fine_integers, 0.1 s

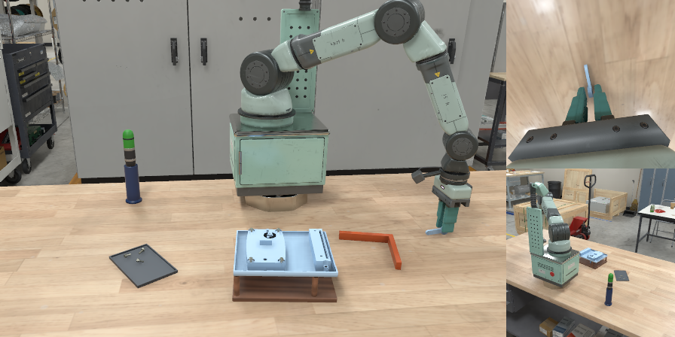R 263 401 26, 0 0 -100, -100 -1 0, 17. Camera 1257 -218 573, -93 11 -35, 11 99 1
26251,40065,2572,22268,-22139,-21,1691

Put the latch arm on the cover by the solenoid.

26251,40063,2572,22275,-22138,-21,0
